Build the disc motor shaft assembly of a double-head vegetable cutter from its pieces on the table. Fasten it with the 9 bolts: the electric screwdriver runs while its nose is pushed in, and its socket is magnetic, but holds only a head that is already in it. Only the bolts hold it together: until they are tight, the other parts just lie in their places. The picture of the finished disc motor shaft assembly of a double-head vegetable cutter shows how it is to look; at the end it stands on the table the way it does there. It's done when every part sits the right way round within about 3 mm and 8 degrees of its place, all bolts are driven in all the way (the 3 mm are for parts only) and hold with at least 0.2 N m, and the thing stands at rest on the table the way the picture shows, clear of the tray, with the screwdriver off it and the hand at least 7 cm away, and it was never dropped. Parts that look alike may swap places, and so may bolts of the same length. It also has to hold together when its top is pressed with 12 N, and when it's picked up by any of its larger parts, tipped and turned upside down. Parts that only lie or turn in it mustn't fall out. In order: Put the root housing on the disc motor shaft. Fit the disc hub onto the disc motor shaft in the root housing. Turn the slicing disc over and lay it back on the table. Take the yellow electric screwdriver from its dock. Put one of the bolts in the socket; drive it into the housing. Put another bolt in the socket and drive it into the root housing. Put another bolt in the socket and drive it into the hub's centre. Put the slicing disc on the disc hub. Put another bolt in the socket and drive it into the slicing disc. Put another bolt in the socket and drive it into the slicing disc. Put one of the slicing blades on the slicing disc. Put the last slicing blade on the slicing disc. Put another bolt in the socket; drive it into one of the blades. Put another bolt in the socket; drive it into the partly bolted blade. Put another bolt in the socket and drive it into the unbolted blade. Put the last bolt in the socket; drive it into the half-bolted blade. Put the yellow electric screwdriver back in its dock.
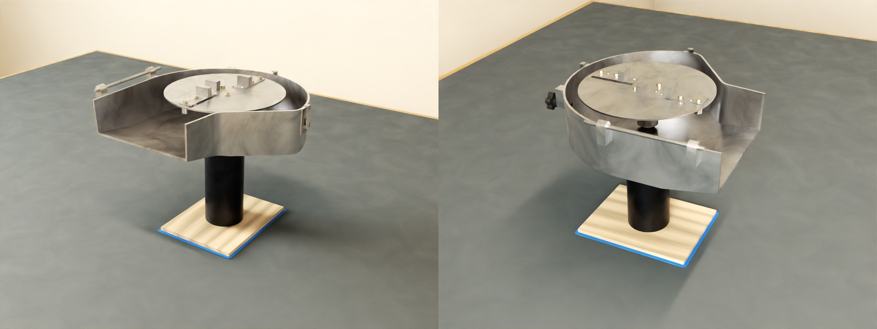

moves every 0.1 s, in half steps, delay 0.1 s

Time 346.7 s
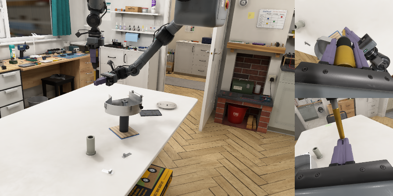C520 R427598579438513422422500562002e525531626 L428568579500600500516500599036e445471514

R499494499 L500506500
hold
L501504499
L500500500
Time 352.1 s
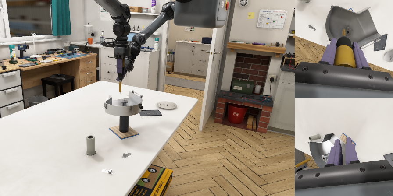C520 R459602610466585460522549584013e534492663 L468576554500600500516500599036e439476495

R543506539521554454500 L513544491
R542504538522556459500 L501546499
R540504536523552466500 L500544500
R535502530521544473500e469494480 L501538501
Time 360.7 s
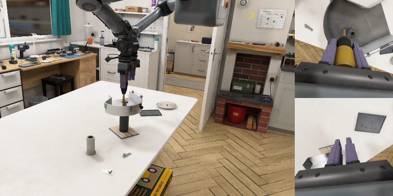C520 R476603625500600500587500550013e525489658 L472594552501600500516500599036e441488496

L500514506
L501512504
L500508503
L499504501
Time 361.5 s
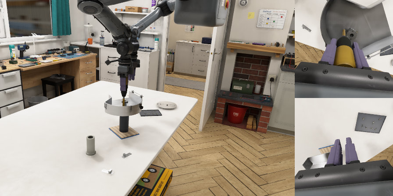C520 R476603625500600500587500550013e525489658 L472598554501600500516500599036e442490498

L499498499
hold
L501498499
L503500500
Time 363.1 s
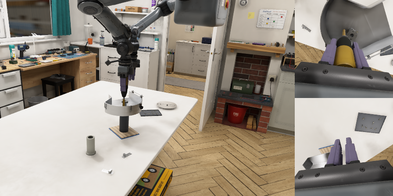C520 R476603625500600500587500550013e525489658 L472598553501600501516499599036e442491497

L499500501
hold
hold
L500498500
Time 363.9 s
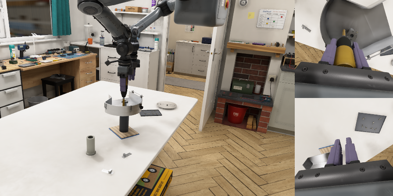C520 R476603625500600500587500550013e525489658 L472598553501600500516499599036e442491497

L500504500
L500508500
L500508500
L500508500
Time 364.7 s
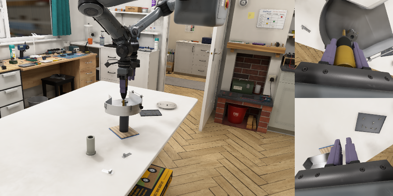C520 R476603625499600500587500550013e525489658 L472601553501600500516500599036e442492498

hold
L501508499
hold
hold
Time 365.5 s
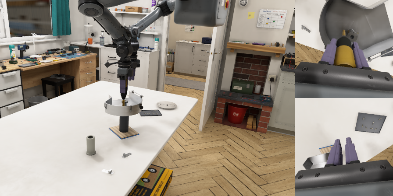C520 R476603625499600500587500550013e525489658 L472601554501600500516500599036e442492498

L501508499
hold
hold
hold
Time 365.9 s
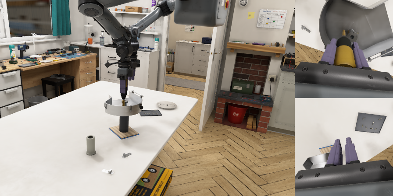C520 R476603625499600500587500550013e525489658 L472601553501600500516500599036e442492498

hold
hold
L500508500
hold
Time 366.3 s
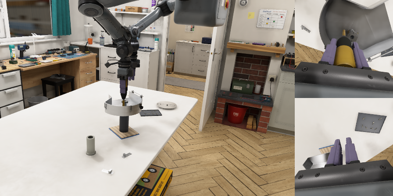C520 R476603625499600500587500550013e525489658 L472601553501600500516500599036e442492498

L503508500
hold
hold
L500508500
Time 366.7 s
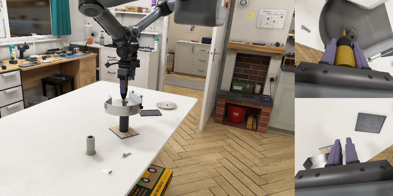C520 R476603625499600500587500550013e525489658 L472601554501600500516500599036e443493498

hold
hold
L503508500
hold
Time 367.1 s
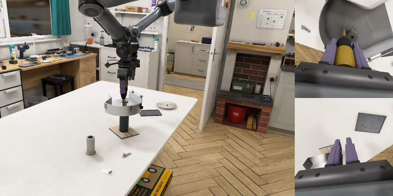C520 R476603625499600500587500550013e525489658 L472601554501600500516500599036e443493498

L501510499
hold
hold
hold
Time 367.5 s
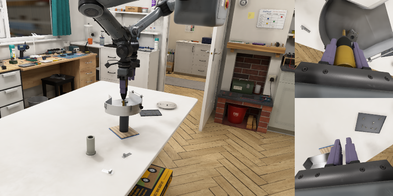C520 R476603625499600500587500550013e525489658 L472601553501600500516500599036e443493498

hold
hold
L501510501
hold
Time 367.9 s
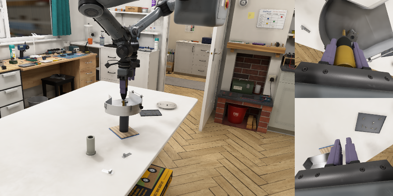C520 R476603625499600500587500550013e525489658 L472601553501600500516500599036e443493498

hold
hold
hold
hold
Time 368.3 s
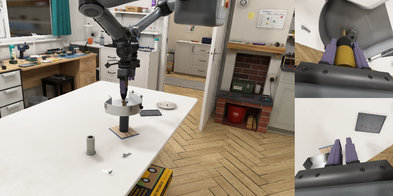C520 R476603625499600500587500550013e525489658 L472602554501600500516500599036e443493498

hold
hold
hold
hold
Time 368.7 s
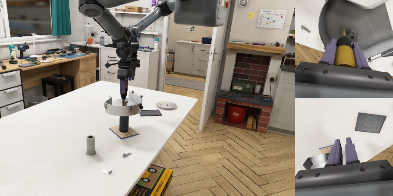C520 R476603625499600500587500550013e525489658 L472602554501600500516500599036e443493498

hold
hold
hold
hold
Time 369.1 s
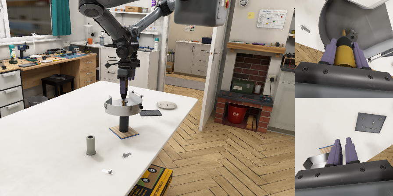C520 R476603625499600500587500550013e525489658 L472602554501600500516500599036e443493498

hold
hold
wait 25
R503504500500506500500 L500502500
R504508502500516500496 L500494500
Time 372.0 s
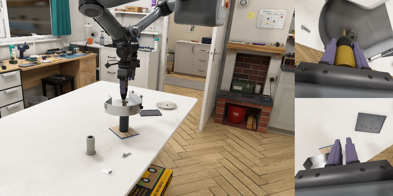C520 R476603625499600500587500550013e525489658 L472602554501600500516500599036e443493498

R508514503500530500500 L501482501
R511520503500544500500 L503466500e493476498
R515528502500558500506 L500446500
R520536504500570500500 L497438497
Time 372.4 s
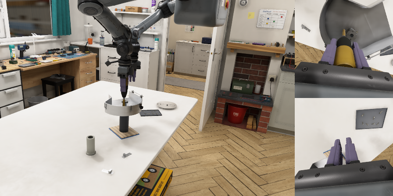C520 R478606626499600500596501529009e527492658 L472597554501600501516499599036e442490497

R521538505500574500500 L500434500
R521538505500574500500e518532500 L497434503
R520538504500574500500 L488440508
R518538505500576500500 L478448514
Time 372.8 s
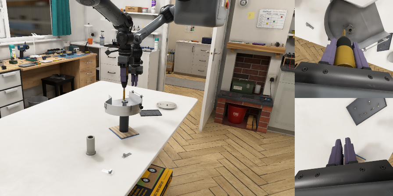C520 R483614627500600500597500474009e532500658 L472583554501600501516499599036e440482495

R521538505500576500500 L463456525
R521538505500574500500 L447464531e500466508
R520536504500574500500 L437468538
R518536505501574501500 L428472543
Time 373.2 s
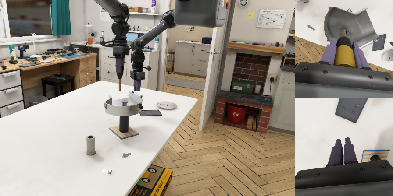C520 R488623627500600500566500425009e537508658 L464573558501600501516499599036e439474496

R521538505500576500500e522528494 L425474545
R520538504500576500500 L425476545
R518538505500574500500 L425474545
R521538505500574500500 L427474544
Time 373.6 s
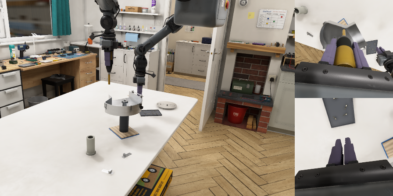C520 R493631628500600501513501401009e542515656 L447568568501600500516499599036e440470501

R521538505500576500500 L434478540501500501500
R521536505500576500500 L444482534
R520536504501574501500e522526488 L459486523
R520538504501574501500 L474488516
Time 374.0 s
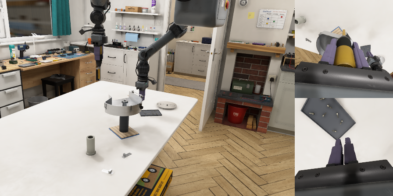C520 R497640628501600500456501410009e549522653 L433563577501600501516499599036e443468509

R517540504500566500500 L485492508
R515540502500556500500
R510538502500542500500
R507536502500528500500
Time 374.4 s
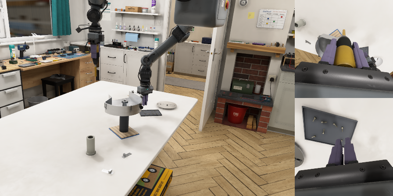C520 R501648629501600500418501443009e553528649 L429562579501600501517499599036e444467512

R503528500500514503500
R500518500
R500510500500500500500
hold
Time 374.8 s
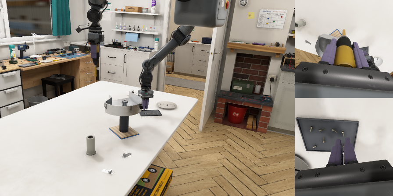C520 R502655629500600500411500455009e553532646 L429562579501600501517499599036e444467511

hold
hold
hold
hold
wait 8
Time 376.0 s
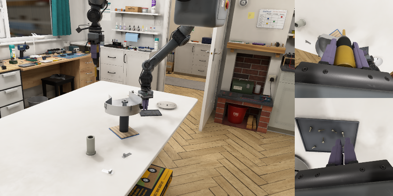C520 R502655629501600500411501455009e553532645 L429562579501600501517499599036e444468511

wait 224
R499508501
R500516500500498500500
R500522497500496500500
R499526499500496500500
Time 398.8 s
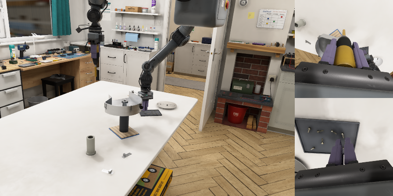C520 R502658629501600500411501454009e552533644 L429562579501600501517499599036e444468511

R499522499500496500500
R499514499e488502489
R500510500
R497506503
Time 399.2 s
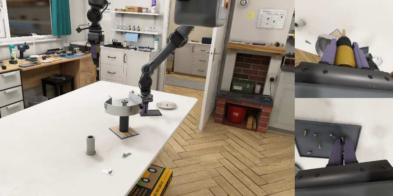C520 R501662628501600500412501452009e549535640 L429562579501600501517499599036e444467511

R500504500
R500502500
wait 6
R500500500
R500498500
hold
hold
hold
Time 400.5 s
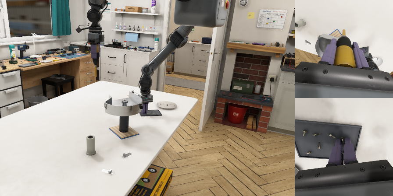C520 R502662628501600500412501452009e549535640 L429562579501600501516499599036e444467511

hold
hold
R500500500500500500497
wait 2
R499500501500500500508
hold
R500500500500500500497
R500502500
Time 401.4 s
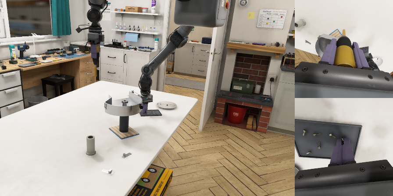C520 R501662629501600500412501452007e549535640 L429562579501600501516499599036e444467511

R500506500500500500497
R499506499
hold
hold
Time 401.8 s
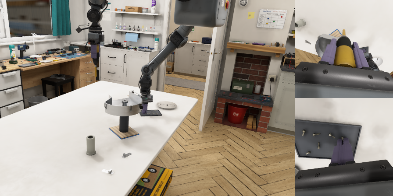C520 R501663629501600500412501452002e549535640 L429562579501600501517499599036e444467511

hold
hold
R501506499500500500496
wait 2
R501506499500500500508
hold
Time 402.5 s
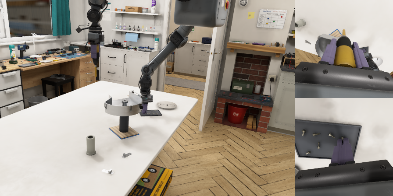C520 R501663629501600500412501452002e549535640 L429562579501600501517499599036e444467511

hold
hold
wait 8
R501506499500500500492
R501498499
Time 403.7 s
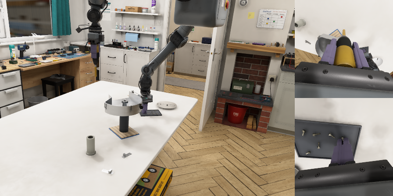C520 R501663629500600500412501452002e549535640 L429562579501600501516499599036e444467511

R501490499
R500474500499494501500
R496460501497484503500 L499498501
R493452498494472505500
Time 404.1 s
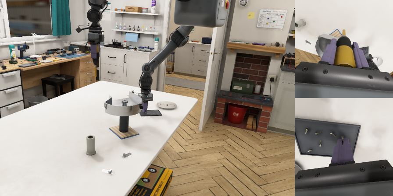C520 R501659628500600500414500449002e550534642 L429562579501600501516499599036e444467511

R491450492492458509500
R488450489491444514500e509460543
R482452489491436516500
R482452489490432519500
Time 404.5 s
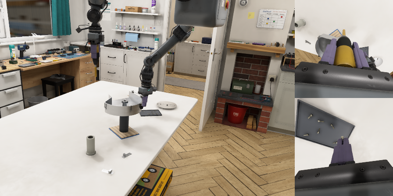C520 R499647627493599493439490422002e554526651 L429562579501600501517499599036e444467512

R485454489492432521500
R485452489494432524500
R484452488496432525500
R482452489497432527500e507462526
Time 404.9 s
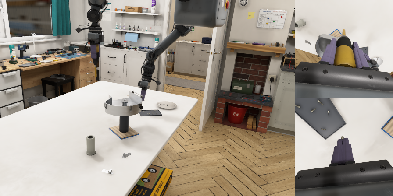C520 R496637625483597481489479403002e557518659 L429562579501600501516499599036e444467512

R479452489497432530500
R478454487500434533500
R478456485501436534500
R474460483505438536500
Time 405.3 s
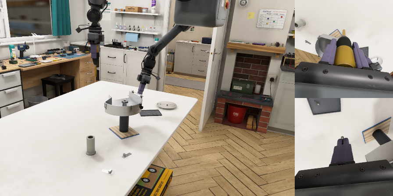C520 R492626622474591469543482412002e559511664 L429562579501600501517499599036e444467512

R468462483505438539500e494478511
R467464478506438540500
R466462477508440541500
R466464477509442543500
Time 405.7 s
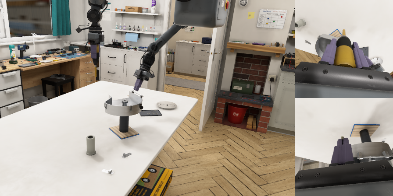C520 R485618618465584458582505442002e558506666 L429562579501600501517499599036e444468511

R466464480512444546500
R467464478513446547500
R466464480514448549500
R464466478516448550500e483490499
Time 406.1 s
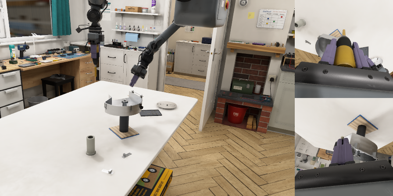C520 R476610614457574449590540483002e557503667 L429562579501600501516499599036e444468512

R463470477514450552500
R462478475515454553500
R460484474520456555500
R456488472521458556500
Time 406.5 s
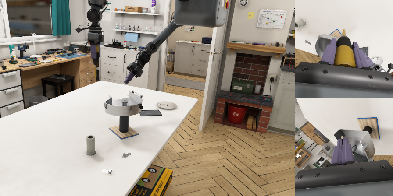C520 R468604608451563440566572521002e553503666 L429562579501600501516499599036e444467512

R455492473519460558500
R458494474521462559500e462518478
R458494474524464559500
R455492473524466559500
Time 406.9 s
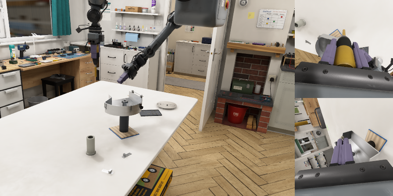C520 R457602602445550433519586548002e545506662 L429562579501600501516499599036e444467512

R456492472522470561500
R456494472525472564500
R458494474525474564500
R456492475525478564500
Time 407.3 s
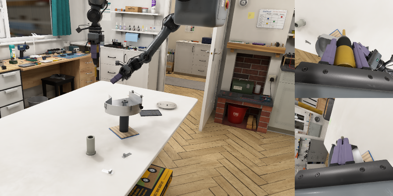C520 R447599596442536427466571562002e538512655 L429562579501600501517499599036e444467512

R458492474528480564500
R456492472528482564500
R456494472526486562500
R458496471522490555500
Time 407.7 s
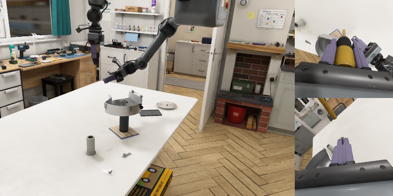C520 R438597589439522424430531564002e531520645 L429562579501600501517499599036e444467512

R461498468517492543500
R464498468511496530500
R468500470506498516500
R479504476503500506500
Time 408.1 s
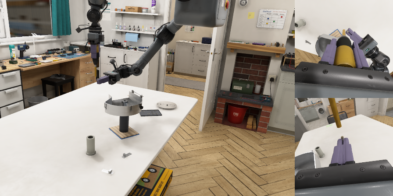C520 R430597582438512422422502562002e526529630 L429562579501600501516499599036e444467512

R485504484
R493502493
hold
hold
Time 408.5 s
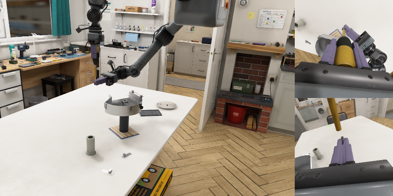C520 R427597579438512422422500562002e524531624 L429562579501600501517499599036e444467512

R500500500
hold
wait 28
L497504500
L497512500
